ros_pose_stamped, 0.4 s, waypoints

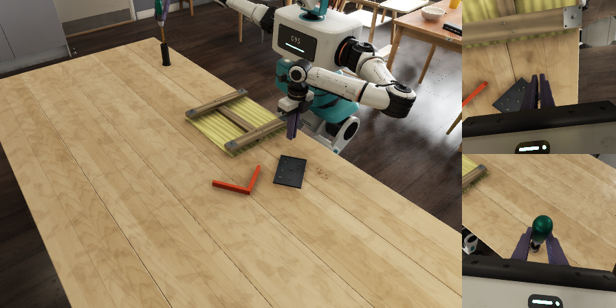R 381 -694 251, 53 32 -79, 51 -86 0, 32. L 358 223 68, 0 0 -100, -100 -3 0, 6. Base. Camera 1138 889 839, -46 -61 -65, -80 60 -1
right_pose: {position: {x: 0.3810, y: -0.6945, z: 0.2508}, orientation: {x: -0.912, y: -0.249, z: -0.314, w: 0.088}}
right_gripper: {position: 0.0322}
left_pose: {position: {x: 0.3581, y: 0.2230, z: 0.0677}, orientation: {x: 0.717, y: -0.697, z: 0.000, w: 0.002}}
left_gripper: {position: 0.0058}
base: {forward: 0.0000, left: 0.0000, turn_left: 0.000}

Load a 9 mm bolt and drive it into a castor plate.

right_pose: {position: {x: 0.3803, y: -0.6946, z: 0.2882}, orientation: {x: -0.912, y: -0.249, z: -0.315, w: 0.086}}
right_gripper: {position: 0.0000}
left_pose: {position: {x: 0.4110, y: 0.3027, z: 0.0500}, orientation: {x: 0.717, y: -0.697, z: 0.001, w: -0.002}}
left_gripper: {position: 0.0079}
base: {forward: 0.0001, left: 0.0000, turn_left: 0.000}
